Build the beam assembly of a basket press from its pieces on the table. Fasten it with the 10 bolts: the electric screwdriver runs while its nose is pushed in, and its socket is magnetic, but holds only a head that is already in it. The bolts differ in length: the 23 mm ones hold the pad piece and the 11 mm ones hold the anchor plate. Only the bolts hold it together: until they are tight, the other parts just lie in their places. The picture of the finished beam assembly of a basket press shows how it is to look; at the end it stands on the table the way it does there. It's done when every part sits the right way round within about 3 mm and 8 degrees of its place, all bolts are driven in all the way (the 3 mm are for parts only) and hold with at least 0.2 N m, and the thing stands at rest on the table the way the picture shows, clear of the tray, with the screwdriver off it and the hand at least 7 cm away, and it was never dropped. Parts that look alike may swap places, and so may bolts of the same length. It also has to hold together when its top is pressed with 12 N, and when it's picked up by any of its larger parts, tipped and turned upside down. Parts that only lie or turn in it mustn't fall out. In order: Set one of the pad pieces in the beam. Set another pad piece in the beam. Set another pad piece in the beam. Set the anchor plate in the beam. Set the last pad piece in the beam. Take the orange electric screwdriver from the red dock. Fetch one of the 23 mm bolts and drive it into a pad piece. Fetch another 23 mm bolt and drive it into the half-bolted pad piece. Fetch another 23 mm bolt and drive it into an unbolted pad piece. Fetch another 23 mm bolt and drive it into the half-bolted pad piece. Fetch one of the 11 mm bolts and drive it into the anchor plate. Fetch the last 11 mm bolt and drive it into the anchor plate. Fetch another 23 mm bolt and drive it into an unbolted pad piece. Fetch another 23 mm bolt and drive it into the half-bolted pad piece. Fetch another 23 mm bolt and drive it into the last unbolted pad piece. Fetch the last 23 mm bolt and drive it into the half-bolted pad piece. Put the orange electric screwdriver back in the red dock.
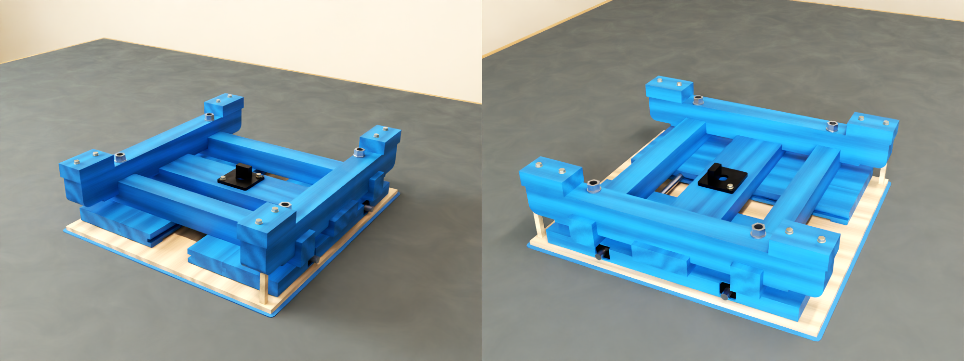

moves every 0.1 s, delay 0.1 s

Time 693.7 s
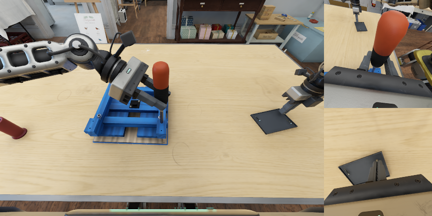C552 R630608329500600500599500510002e623552257 L505563304585548477474499403036e393536286 E500552

R500500500
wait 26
R499499500 L500501500
R497497500500499501500 L500502500
R492494502500497503500 L500504500
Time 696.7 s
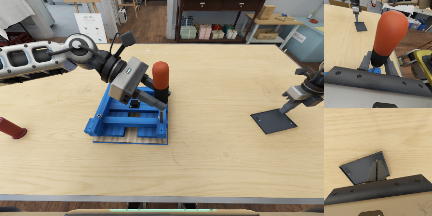C552 R630608329500600500599500511002e623552257 L505563304585548477474499403036e393536286 E500552

R484491503501494506500 L500505500
R475489505501491510500 L500505500
R467486506502488513500 L500505500
R460485508503486515500
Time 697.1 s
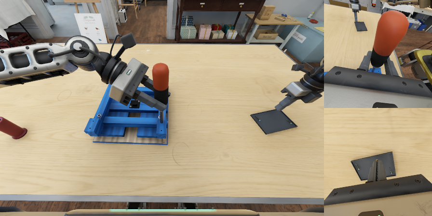C552 R621604331488599501597512522002e623552258 L505564304585548477474499403036e393536286 E500552

R455486509504484517500e493510509
R451486510505482519500
R450487510507482520500
R451487509508484520500
